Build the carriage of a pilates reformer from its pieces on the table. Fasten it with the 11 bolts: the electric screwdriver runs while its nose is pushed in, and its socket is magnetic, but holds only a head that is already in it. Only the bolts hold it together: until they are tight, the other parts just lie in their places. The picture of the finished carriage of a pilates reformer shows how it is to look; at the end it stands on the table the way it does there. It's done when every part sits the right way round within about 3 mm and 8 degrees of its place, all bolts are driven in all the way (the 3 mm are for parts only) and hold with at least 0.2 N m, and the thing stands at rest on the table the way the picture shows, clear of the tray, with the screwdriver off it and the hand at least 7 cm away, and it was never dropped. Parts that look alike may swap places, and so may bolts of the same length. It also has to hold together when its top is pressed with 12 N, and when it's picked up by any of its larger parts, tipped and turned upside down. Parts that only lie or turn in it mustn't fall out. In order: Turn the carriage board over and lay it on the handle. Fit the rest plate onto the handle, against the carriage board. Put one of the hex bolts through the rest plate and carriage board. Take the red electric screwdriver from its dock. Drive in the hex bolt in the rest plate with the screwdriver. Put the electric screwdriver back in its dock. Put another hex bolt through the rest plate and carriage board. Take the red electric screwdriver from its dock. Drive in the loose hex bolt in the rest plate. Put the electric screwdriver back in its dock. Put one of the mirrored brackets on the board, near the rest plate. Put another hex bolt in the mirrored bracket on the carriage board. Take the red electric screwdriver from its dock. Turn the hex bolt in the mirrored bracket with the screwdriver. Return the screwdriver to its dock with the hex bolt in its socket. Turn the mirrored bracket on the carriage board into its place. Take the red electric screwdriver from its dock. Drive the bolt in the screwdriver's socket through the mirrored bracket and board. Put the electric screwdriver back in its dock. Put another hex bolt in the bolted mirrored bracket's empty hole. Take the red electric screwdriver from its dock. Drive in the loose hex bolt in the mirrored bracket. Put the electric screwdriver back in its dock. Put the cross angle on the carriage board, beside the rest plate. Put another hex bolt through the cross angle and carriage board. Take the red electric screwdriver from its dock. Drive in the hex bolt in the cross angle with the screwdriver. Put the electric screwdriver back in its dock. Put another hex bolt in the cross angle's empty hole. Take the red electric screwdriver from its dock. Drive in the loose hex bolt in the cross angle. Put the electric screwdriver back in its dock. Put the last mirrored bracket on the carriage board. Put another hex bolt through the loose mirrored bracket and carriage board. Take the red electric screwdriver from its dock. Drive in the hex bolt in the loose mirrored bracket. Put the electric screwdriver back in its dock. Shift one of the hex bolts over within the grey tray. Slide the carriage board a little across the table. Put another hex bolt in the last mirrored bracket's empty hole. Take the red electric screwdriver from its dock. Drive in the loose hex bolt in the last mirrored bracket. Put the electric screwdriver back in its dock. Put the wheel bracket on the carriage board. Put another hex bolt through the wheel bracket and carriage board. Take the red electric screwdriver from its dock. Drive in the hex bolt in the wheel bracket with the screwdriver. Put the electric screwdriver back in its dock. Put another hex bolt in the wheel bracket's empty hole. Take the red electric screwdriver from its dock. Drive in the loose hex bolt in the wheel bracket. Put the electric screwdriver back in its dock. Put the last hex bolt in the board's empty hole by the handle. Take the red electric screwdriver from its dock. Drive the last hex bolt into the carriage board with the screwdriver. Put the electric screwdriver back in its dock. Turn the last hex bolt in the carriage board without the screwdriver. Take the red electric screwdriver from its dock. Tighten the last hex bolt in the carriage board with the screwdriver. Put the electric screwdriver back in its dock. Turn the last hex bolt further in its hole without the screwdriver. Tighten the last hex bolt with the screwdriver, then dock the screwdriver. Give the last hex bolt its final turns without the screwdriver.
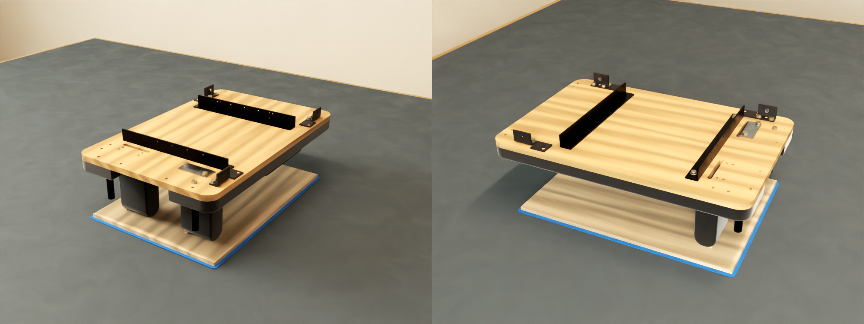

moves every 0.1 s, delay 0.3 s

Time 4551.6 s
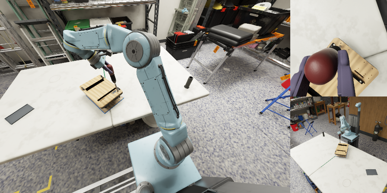C552 R453588366551585508516500401034e499536326

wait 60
R501500500501500501500
hold
R501499499
hold
hold
hold
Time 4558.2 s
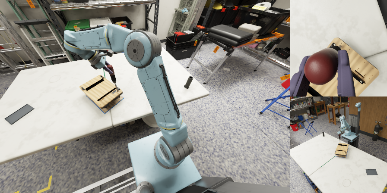C552 R453588366551586509516501401034e500536326

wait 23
R500500500
R500503500
R500505500e501506501
R500504500
hold
hold
hold
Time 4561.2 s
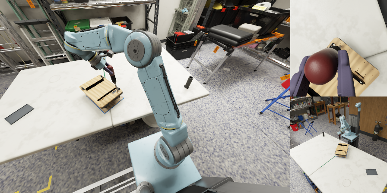C552 R453589366551586508516500401034e501536327

hold
hold
hold
hold
hold
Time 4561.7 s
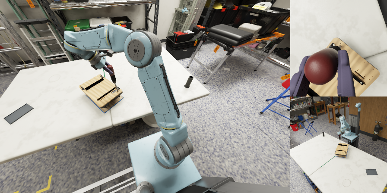C552 R453588366551586508516501401034e501536327

hold
hold
hold
hold
hold
hold
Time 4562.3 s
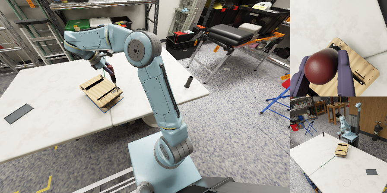C552 R453588366551586508516501401034e501536327

hold
hold
hold
hold
hold
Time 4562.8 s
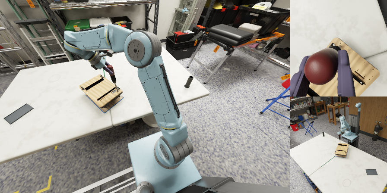C552 R453588366551586508516501401034e501536327

hold
hold
hold
hold
hold
